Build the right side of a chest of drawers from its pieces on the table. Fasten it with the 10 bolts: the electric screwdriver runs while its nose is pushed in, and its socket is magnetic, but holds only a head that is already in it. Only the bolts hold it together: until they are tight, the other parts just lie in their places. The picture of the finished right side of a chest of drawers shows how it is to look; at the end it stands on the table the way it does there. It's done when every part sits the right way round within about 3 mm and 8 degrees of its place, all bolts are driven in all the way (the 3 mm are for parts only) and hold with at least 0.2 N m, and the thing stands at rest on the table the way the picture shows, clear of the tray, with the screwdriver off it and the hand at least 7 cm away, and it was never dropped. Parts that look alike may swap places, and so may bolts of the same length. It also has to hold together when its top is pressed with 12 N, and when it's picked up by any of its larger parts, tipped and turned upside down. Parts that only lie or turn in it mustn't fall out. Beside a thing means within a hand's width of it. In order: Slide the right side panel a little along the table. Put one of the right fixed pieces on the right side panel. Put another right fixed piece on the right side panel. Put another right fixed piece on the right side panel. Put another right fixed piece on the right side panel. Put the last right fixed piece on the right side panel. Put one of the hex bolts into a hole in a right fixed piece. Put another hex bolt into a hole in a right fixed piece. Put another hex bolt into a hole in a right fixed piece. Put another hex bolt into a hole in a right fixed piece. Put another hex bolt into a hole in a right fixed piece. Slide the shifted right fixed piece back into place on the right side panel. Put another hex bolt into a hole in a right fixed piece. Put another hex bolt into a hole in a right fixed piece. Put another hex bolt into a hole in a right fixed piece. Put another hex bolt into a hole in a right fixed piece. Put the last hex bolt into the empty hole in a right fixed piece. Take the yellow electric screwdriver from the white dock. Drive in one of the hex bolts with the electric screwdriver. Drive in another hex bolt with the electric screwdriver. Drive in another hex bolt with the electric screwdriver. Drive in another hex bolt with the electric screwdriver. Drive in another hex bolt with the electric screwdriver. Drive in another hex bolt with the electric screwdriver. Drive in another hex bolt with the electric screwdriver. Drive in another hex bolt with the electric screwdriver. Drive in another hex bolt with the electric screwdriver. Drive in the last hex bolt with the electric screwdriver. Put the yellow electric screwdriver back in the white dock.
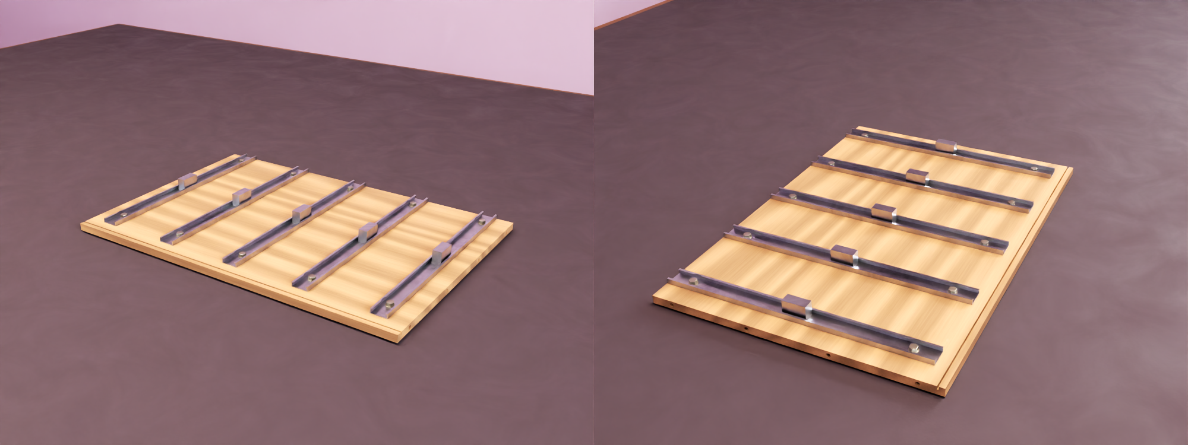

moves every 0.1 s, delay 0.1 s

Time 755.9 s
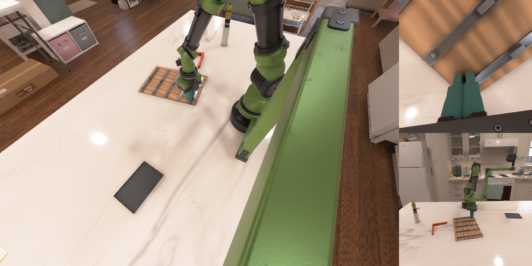C560 R490628371499600501575500566005e523508339

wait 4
R500500499500500500514
R500500499500500500508
hold
hold
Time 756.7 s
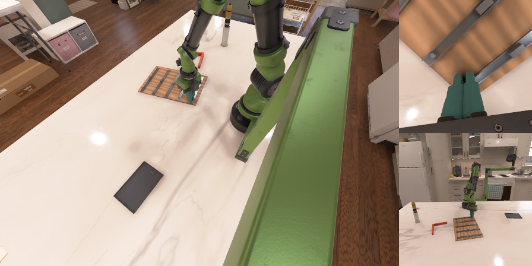C560 R490628371499600501575500566005e523508339

R500500500
hold
Re499501497
R500498500
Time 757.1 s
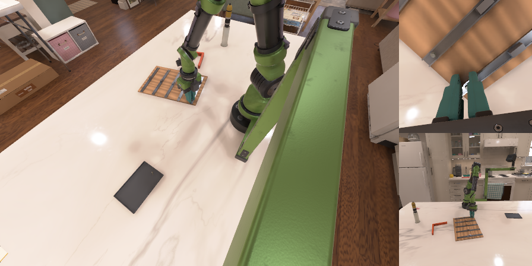C560 R490628371499600501575500566013e523508338

R501496500
R503494497
R506493494e511496494
R508493491
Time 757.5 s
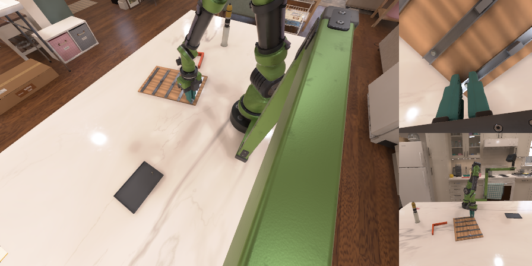C560 R491627370499600501575500566013e524507338

R509494490
R507495493
R504497496
R502499498
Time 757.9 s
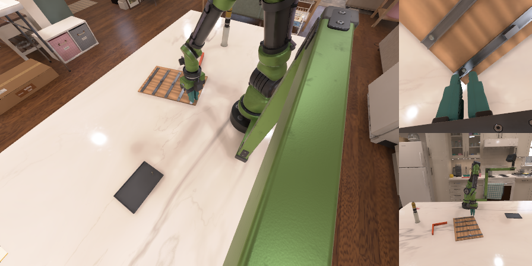C560 R494624367499600501575500566013e530505334

hold
hold
hold
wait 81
R499499499500498500513
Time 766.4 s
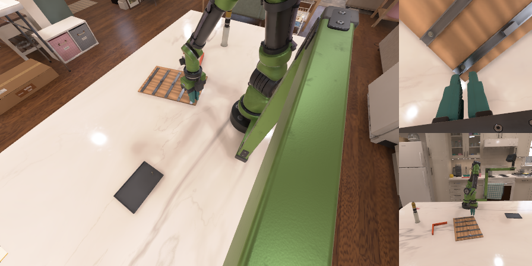C560 R494624366499600501575500566013e530505334

R498498498500496500500
R497496494500491500500
R495494489500483500500
R492494483500475500500e513494512
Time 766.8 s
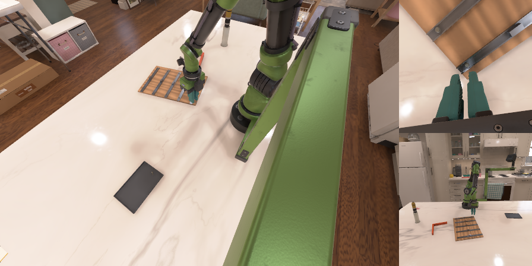C560 R493622364499600501565500576025e533504335

R489494479500467500500e512495516
R487493476500461501500
R486492473499459501500e507498508
R486493471499458500500
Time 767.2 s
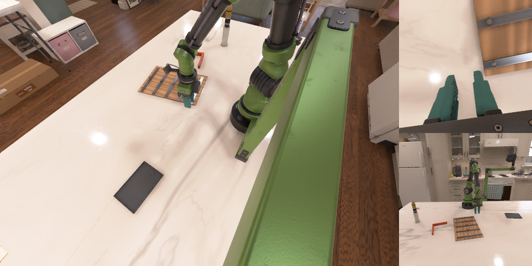C560 R488620355498600500524500597026e536503339

R487494470500458501500
R487496467500458501500
R487496466499458501500
R487496466498458502500e496501500
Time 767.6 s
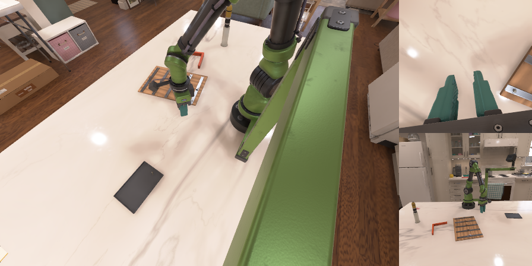C560 R483617342498600499463500593026e537503339

R488496465498459502500
R488497464497459502500
R487499464496459503500
R486500464494459503500
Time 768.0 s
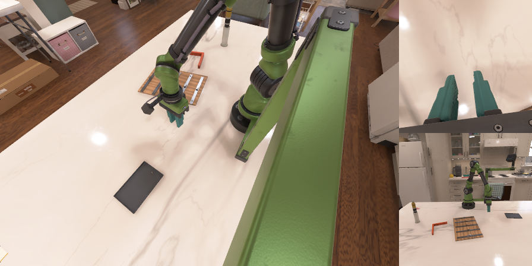C560 R477616327497600494416500554026e534504337

R486500462493460502500
R485500459492462501500
R483502456490464501500
R481504454488467499500
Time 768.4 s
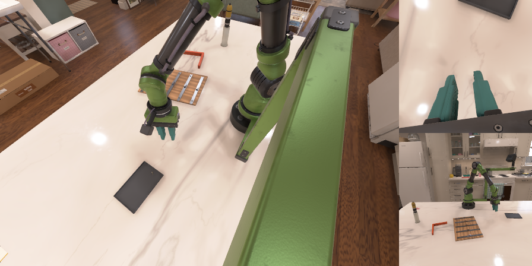C560 R470616307502598481400501493026e524508335

R481506455486471498500
R481507457485476496500
R481509460486481495500
R483510465487486495500
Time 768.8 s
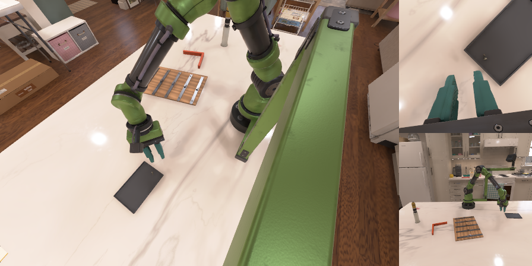C560 R463619291515593467408501460026e512515334

R486511474490490495500
R490511483493494497500
R495509491496498498500
R499505497
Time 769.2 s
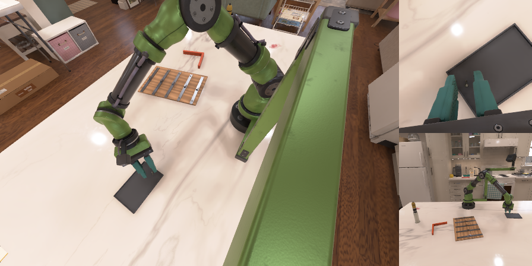C560 R457624281526587458415500448026e498528333

R500502500
hold
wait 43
R500500500500500500495
R500501500500503500500
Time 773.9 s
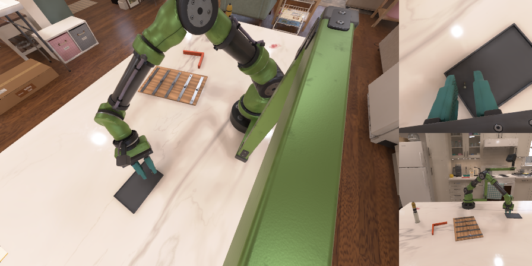C560 R457624281526587457414500448026e498528334

R500502499500507500500
R501503500500511500495
R501504500500515500500
R500504500500517500495
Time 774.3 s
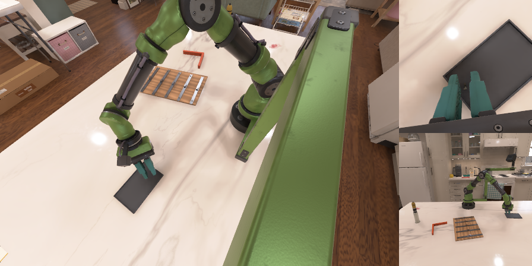C560 R458625280521587454409500459017e499526334

R499504500500516500500
R499504500500515500500
R499504500500512500500
R500505500500507500500
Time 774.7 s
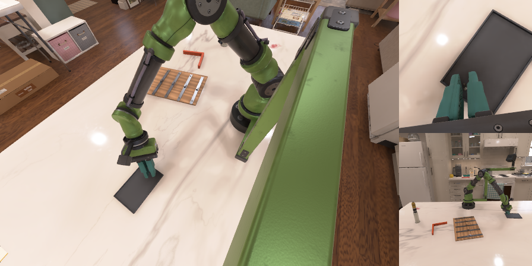C560 R457627281510587451402500481012e501524334

R500506500500503500500
R500505500500501500503
R500503500
hold
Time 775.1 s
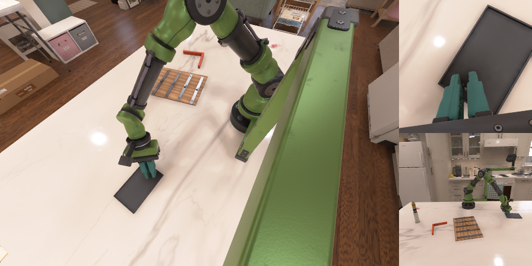C560 R457629281507587450401500486012e501524334

R501501500500500500497
hold
R500501500500500500495
R500501500500500500497
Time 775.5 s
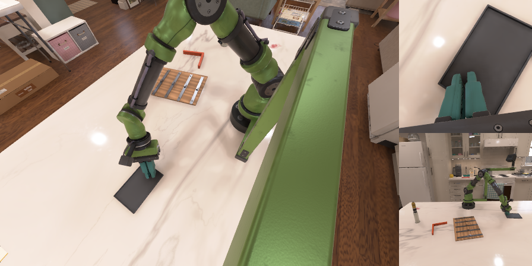C560 R457629281507586450401500486008e501524334

hold
R500501500500500500497
hold
R500501500500500500497
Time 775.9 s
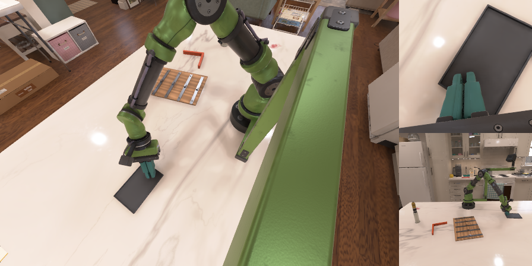C560 R457629281507586450401500486006e501524334

hold
hold
hold
R500501500500500500505
hold
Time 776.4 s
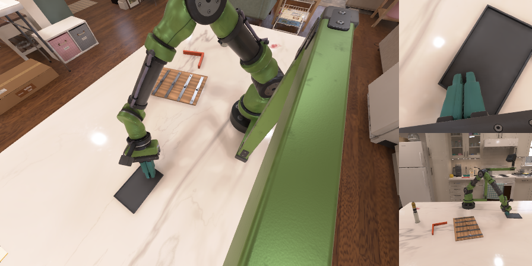C560 R457629281507586450401500486006e501524335

hold
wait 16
R500499500
R500496500
R500490502501498500500
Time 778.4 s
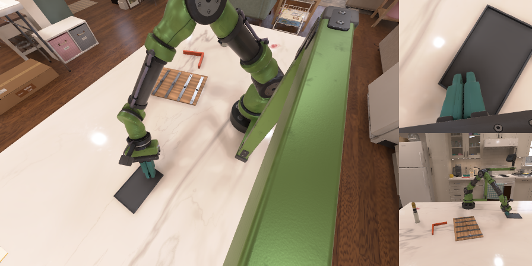C560 R457629281507586450401500487006e501524335

R501485506503495500500
R503483515505489501500
R506483526508481502500
R508485537510474503500
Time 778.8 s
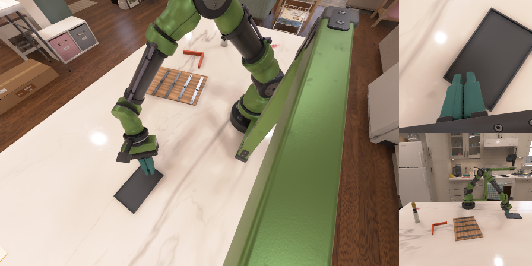C560 R458623284510588454402500478006e504521334

R508489545512468504500
R508492551512465505500
R508493554511463506500
R509494556509462505500
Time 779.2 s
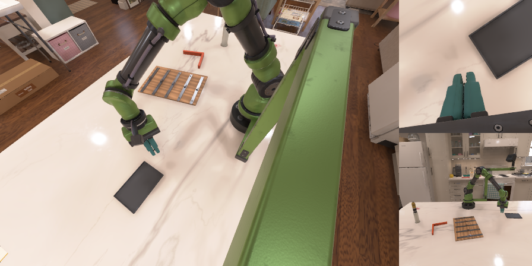C560 R462618304520596479425501434006e510516338

R510495556507462504500
R510497557506462503500
R508499558505461502500
R507500559505461500500
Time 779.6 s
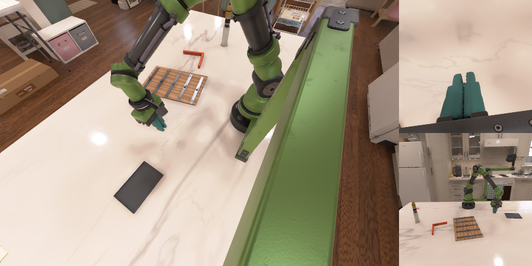C560 R465616325520598497464505407006e514513342

R508501558506462498500
R507502556506463497500
R506504555507463496500
R506506555509464495500
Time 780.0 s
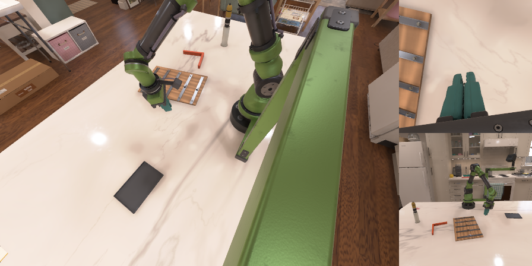C560 R469616352517597518525513404006e518511349

R507507554511465495500
R507507553512466495500
R506508549513468496500
R504510541512474498500
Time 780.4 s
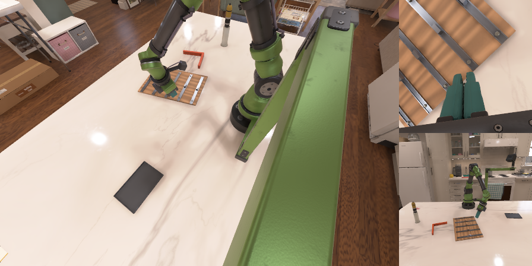C560 R471619372511592538565522428006e518510350

R503512531510481499500
R502512519507488500500
R501511508503493500500
R500508502501497500500
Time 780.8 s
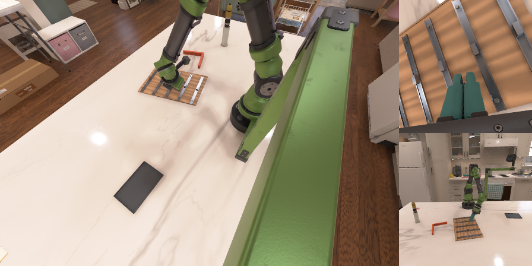C560 R473624386500585552584529454006e517511350

R500505500
R499503499
hold
hold
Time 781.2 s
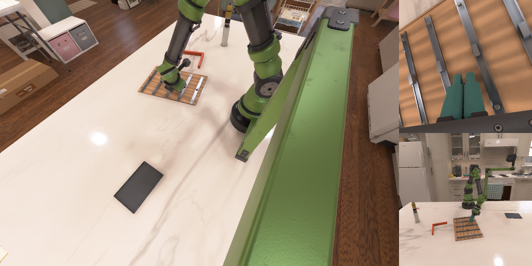C560 R473626387498585553585529456006e515512350

hold
hold
hold
R500500500500500500515
R500500500500500500505
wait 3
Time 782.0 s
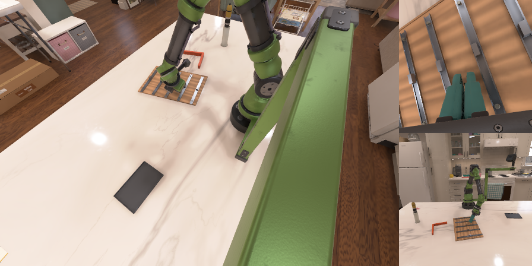C560 R472626387498585553585529456014e515512350

hold
R500500500500500499500
R500500500501499496500
R499500499502498493500
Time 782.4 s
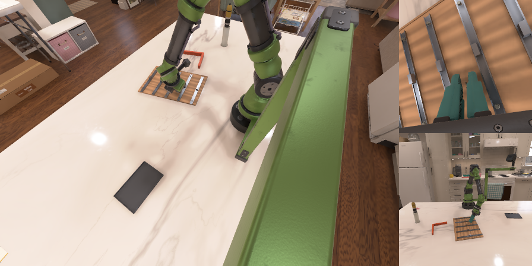C560 R473626387499585553585529456011e515512350

R498499498503496489500
R498498497505495485500
R498498497507494482500
R498498497511494482511
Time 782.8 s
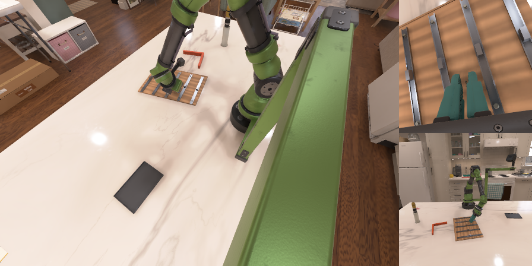C560 R472626386511580558592514463011e508517349

R498498497514495484500
R499498497518497487500
R499499497521499490500
R499499496521499492500
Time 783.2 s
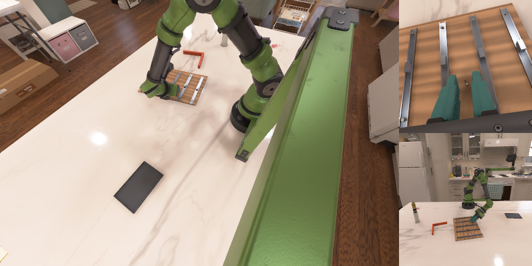C560 R471625384523561575595500470022e498526339

R499499496520499493500
R499500497518500495500
R499501499515500496500
R500500500510500497500
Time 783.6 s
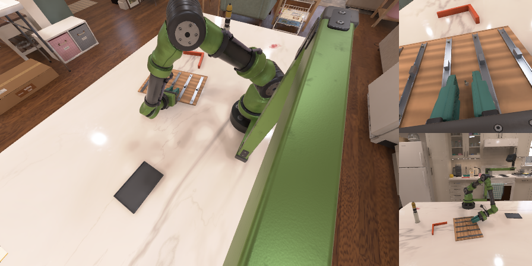C560 R471625383527538588596500470022e493535331

R500500499506500498500
R499500500504500499500
hold
R500501500
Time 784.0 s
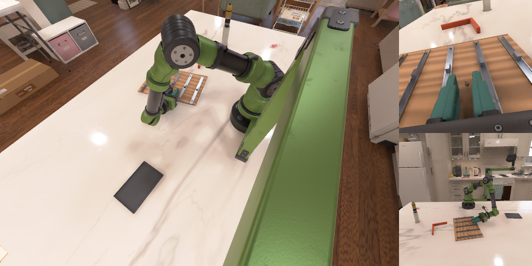C560 R470625383528527592596500470022e490541327

hold
hold
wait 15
R500500500500500500493
R500500500500498500500
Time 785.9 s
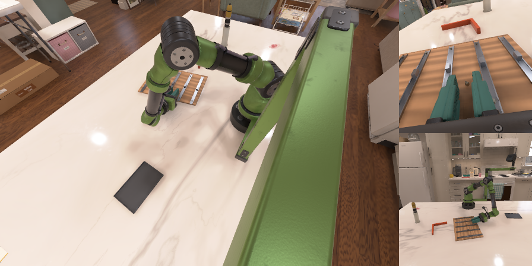C560 R470625383528527592596500470022e490541326

R500501501500494500500
R501501502500490500500
R501501502499486500500
R501501503499485500500
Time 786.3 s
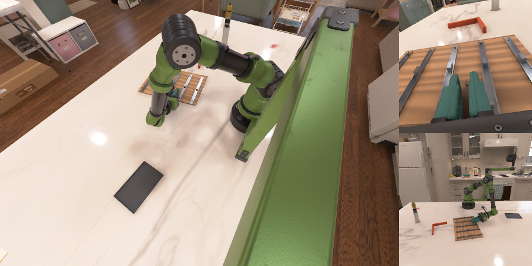C560 R471625383519527594598500481015e491540326

R502501503500485500500
R501501503501489500500
R501501503500494500500
R500500502500497500500
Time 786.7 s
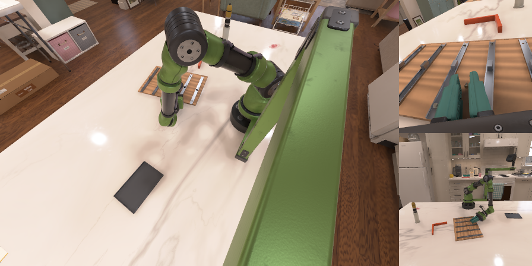C560 R471626384501527596600500499015e494537324

hold
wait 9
R500500501
R500501501
R500501501
